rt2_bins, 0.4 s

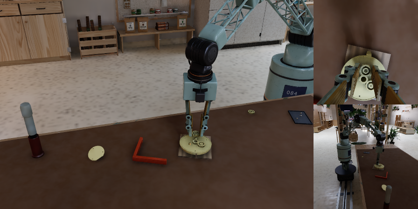R 860 -511 72, -5 0 -100, -20 98 1, 30. Base. Camera 1828 -429 736, -84 -21 -49, -24 97 0

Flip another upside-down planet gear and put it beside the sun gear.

0 129 128 123 128 128 128 227 128 128 128
